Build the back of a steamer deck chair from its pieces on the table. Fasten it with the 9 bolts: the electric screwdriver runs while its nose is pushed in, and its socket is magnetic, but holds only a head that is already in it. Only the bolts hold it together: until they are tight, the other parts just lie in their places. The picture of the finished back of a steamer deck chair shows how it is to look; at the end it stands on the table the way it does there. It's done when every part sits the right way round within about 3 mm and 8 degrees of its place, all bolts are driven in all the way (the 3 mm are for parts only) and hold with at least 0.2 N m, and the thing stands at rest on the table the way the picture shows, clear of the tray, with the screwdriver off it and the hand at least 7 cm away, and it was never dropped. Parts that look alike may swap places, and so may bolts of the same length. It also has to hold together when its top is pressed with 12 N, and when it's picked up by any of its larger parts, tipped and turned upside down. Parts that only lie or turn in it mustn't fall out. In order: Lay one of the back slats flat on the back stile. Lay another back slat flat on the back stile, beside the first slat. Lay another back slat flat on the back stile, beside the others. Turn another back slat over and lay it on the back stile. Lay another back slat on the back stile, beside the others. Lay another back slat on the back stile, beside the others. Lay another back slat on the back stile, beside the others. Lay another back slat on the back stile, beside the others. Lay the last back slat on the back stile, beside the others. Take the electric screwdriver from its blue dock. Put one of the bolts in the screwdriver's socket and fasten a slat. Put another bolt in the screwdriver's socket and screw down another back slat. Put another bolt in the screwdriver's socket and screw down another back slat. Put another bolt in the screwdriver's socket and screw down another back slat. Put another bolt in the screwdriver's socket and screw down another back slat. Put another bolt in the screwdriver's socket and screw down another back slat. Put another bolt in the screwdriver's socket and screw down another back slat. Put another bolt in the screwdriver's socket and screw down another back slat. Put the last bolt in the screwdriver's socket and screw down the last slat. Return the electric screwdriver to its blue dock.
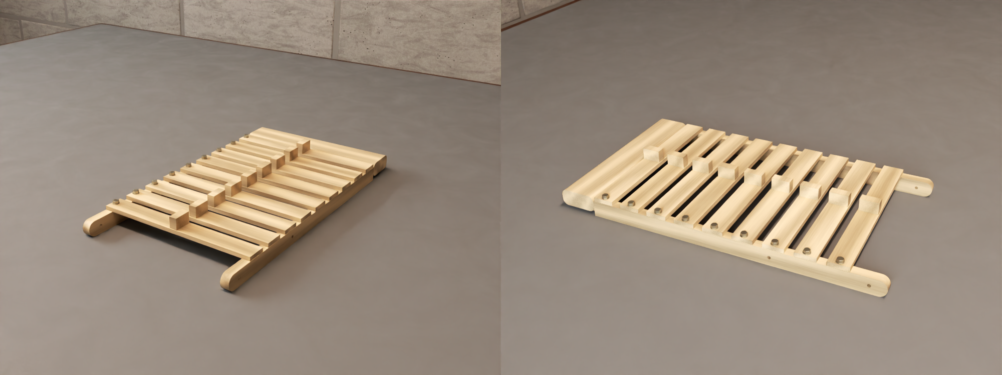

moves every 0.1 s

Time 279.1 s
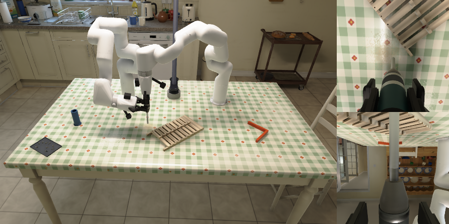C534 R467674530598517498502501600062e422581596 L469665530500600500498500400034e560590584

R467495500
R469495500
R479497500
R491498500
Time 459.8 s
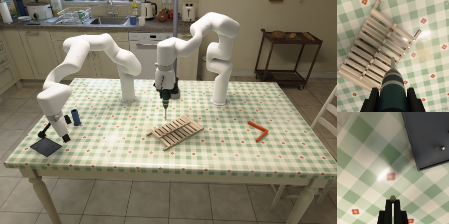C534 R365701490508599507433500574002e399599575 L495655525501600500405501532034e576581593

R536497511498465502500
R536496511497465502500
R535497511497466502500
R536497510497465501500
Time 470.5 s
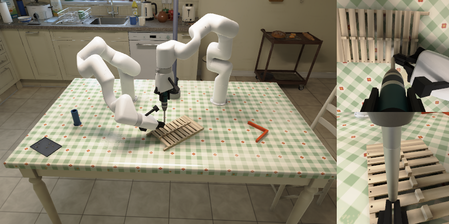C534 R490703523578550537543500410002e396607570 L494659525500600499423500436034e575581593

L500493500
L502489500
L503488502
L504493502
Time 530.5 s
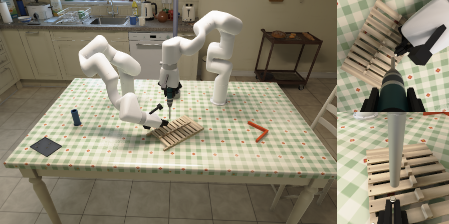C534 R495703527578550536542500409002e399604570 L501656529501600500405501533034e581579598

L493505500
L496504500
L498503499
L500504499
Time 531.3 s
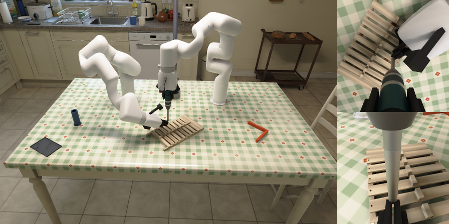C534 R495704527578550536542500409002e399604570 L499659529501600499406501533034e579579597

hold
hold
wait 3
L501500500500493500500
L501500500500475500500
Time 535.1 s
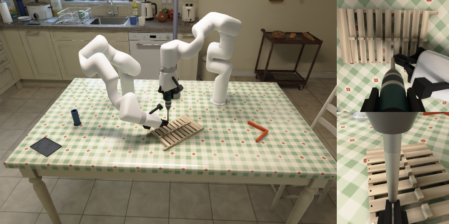C534 R495703527578550536542500409002e399604570 L499660529501600499422500437034e580579597

R500500500500500500505
hold
hold
hold
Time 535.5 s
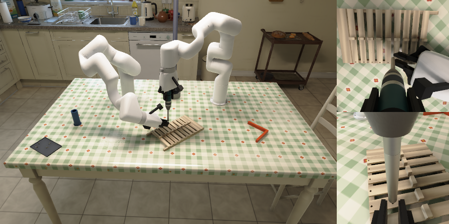C534 R495703527578550536542500409010e399604570 L499660529501600499422500437034e580579597

hold
R500501500
R501503500 L500498500
R501506500 L500496500
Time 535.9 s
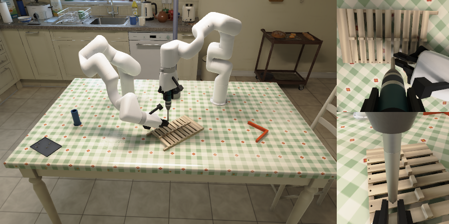C534 R495704527578550536542500409011e399604570 L499660529501600499422500437034e580579597

R501508499 L501496502
R501509499 L502497505
R502507500 L501499509
R501505501 L500499513
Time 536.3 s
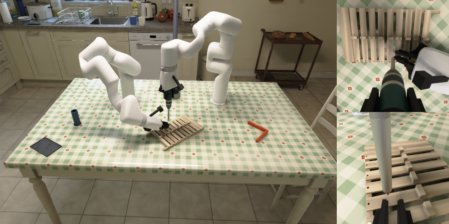C534 R496707527578550537542500409011e399607567 L500659531501600499422500437034e580579599

R500503500500500500500 L498502515
R500503500 L496507514
R500502500 L495510511
R500503500 L494510508
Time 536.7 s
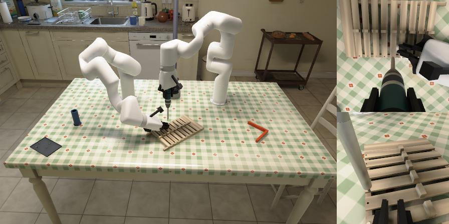C534 R496708527578550537543500410011e399607567 L498662537501600499422500437034e581578601

L497511505
L499510502
R500503500 L499506500
L500504500
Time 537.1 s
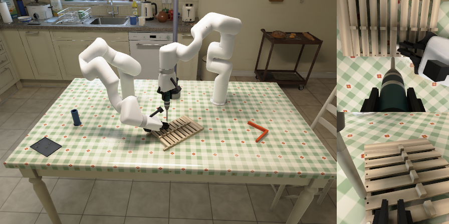C534 R496708527578550537543500410011e399608567 L497666538501600499422500437034e581578600

hold
hold
hold
hold
Re486512498
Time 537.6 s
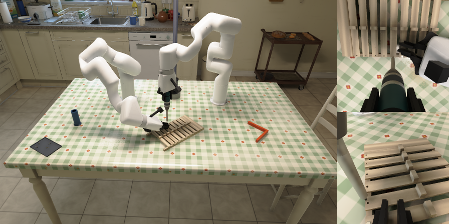C534 R496708527578550537543500410011e399608567 L498667538501600499422500437034e580578600

hold
hold
hold
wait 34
L500500499
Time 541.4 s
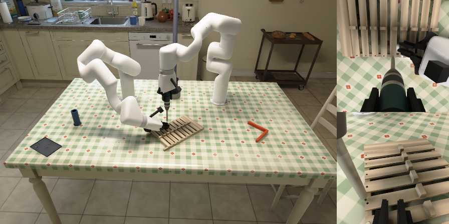C534 R496708527579550537543500410011e395610567 L498666538501600499422500437034e580578600

L500502499
L500504499
L500504500
L500503500
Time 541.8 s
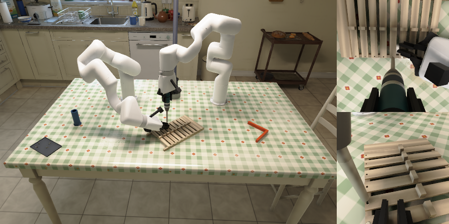C534 R496708527579550537543500410011e395610567 L498668538501600499422500437034e580579600

hold
L500501500
hold
L500501500
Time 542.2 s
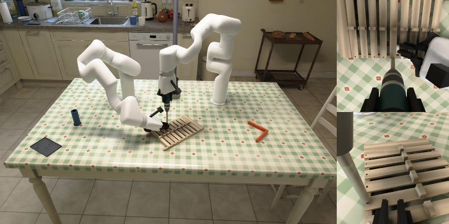C534 R496708527579550537543500410011e395610567 L498669538501600499422500437034e580579599

L500501500
L500501500
hold
hold
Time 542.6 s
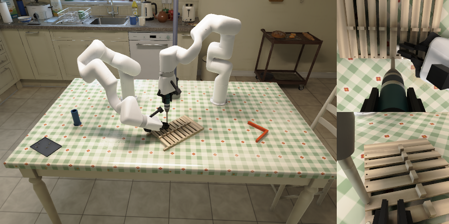C534 R496708527579550537543500410011e395610567 L498670538501600499422500437034e580579599

hold
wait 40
L500500500
L499501500
L500502500
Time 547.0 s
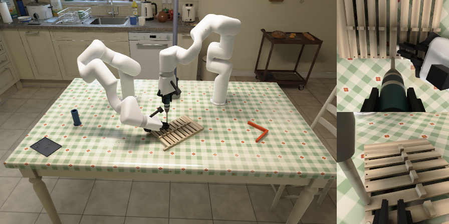C534 R496708527579550537543500410011e395610567 L497670538501600499422500437034e580579599

L500502500
hold
L500501499
L500502500
hold
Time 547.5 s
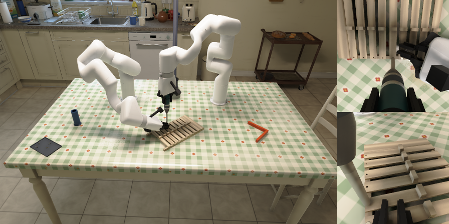C534 R496708527579550537543500410011e395610567 L497671537501600499422500437034e580579599

hold
L501501501
hold
L502501501
L502501501
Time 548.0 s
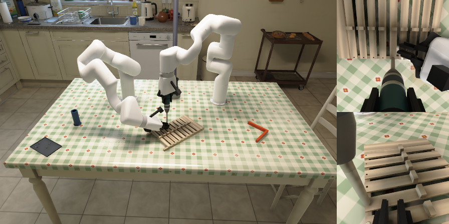C534 R496708527579550537543500410011e395610567 L498671538500600499422499437034e580579599

L502501501
L501501501
L501500501
hold
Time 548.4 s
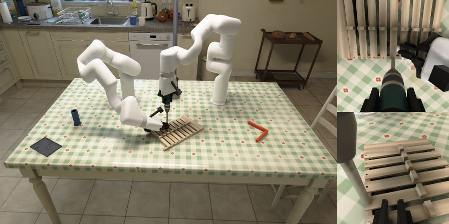C534 R496708527579550537543500410011e395610567 L498671538500600499422499437034e580578600

L500501500
L499501499
L498501499
hold
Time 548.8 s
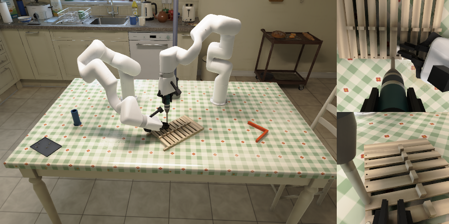C534 R496708527579550537543500410011e395610567 L498671538501600499422500437034e580579599

hold
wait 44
L500502500
L500503500
hold
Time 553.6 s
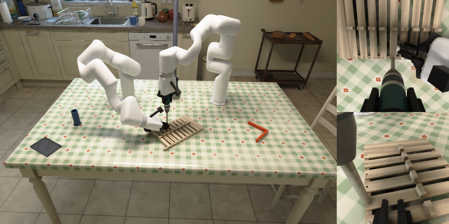C534 R496708527579550537543500410011e395610567 L497671538501600499422500437034e580579599

L500503500
hold
L500503500
L500503500
L500504500
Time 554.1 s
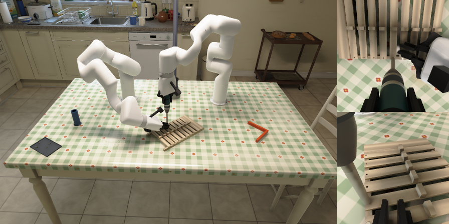C534 R496708527579550537543500410011e395610567 L497671538501600499422500437034e579579599

hold
hold
hold
hold
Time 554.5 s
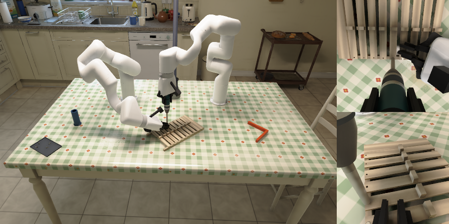C534 R496708527579550537543500410011e395610567 L497671538501600499422500437034e579579598

hold
L500504500
hold
hold
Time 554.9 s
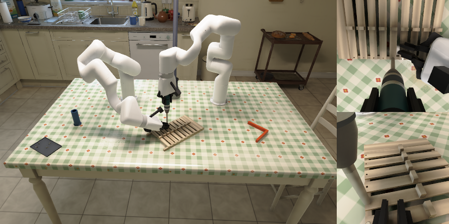C534 R496708527579550537543500410011e395610567 L497672538501600499422500437034e579579598

hold
hold
hold
hold
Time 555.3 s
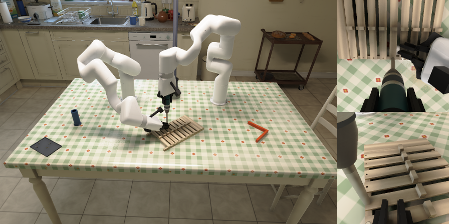C534 R496708527579550537543500410011e395610567 L497672538501600499422500437034e579579598

L501504500
hold
hold
L500503500
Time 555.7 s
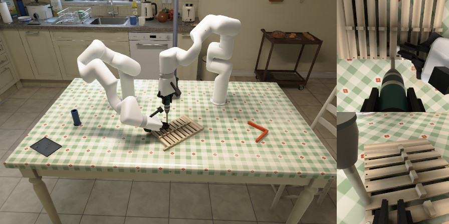C534 R496708527579550537543500410011e395610567 L498672538501600499422500437034e579579598

hold
hold
L500504500
hold
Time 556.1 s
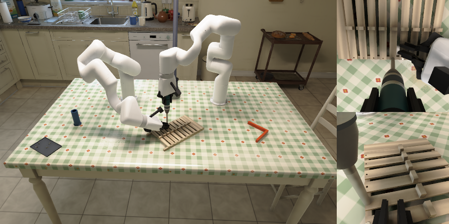C534 R496708527579550537543500410011e395610567 L497672538501600499422500437034e579579598

hold
hold
hold
hold
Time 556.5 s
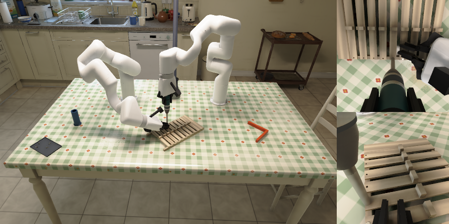C534 R496708527579550537543500410011e395610567 L497672538501600499422500437034e579579598

hold
L500504500
hold
hold
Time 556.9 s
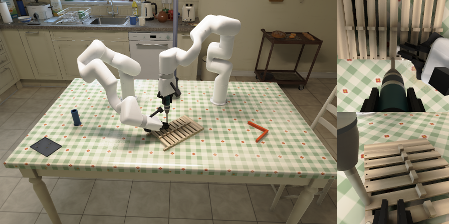C534 R496708527579550537543500409011e395610567 L497672538501600499422500437034e579579598

hold
hold
hold
hold
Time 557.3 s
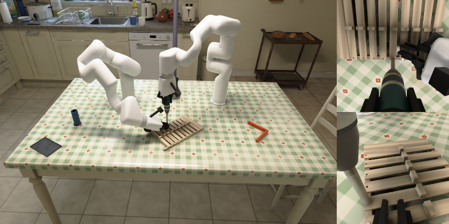C534 R496708527579550537543500409011e395610567 L497672538501600499422500437034e579579598

hold
hold
L500503500
hold
